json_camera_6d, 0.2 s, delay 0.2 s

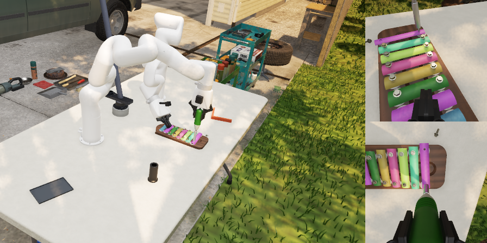R 87 -37 1743, -15 88 44, 90 31 -32, 35. L -86 13 1902, 51 84 -19, -70 27 -66, 0. Camera 1010, 12 -86 -49
{"right": {"position": [0.087, -0.037, 1.743], "rotation": [0.419, -0.349, 0.838, 0.896, 0.312, -0.317], "gripper": 0.035}, "left": {"position": [-0.086, 0.013, 1.902], "rotation": [0.499, -0.469, -0.729, -0.704, 0.271, -0.656], "gripper": 0.000}}

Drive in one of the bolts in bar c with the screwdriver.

{"right": {"position": [0.089, -0.035, 1.725], "rotation": [0.427, -0.402, 0.810, 0.897, 0.304, -0.322], "gripper": 0.026}, "left": {"position": [-0.086, 0.016, 1.906], "rotation": [0.502, -0.459, -0.733, -0.704, 0.274, -0.655], "gripper": 0.001}}
